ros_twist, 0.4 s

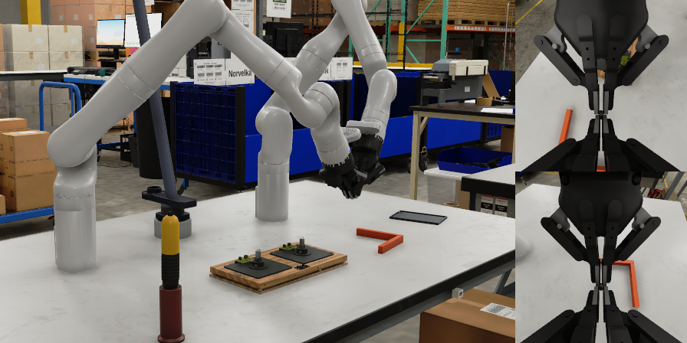R 406 241 912, -18 65 -74, 97 26 0, 5. L 394 285 909, 15 -57 -81, -97 -26 0, 2. Camera 1469 -1156 1275, -69 70 -18, 71 71 1

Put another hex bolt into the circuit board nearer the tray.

right_twist: {linear: {x: 0.000, y: 0.000, z: 0.002}, angular: {x: 0.00, y: 0.00, z: 0.00}}
right_gripper: {position: 0.000}
left_twist: {linear: {x: -0.001, y: 0.001, z: 0.000}, angular: {x: 0.00, y: 0.00, z: 0.00}}
left_gripper: {position: 0.017}
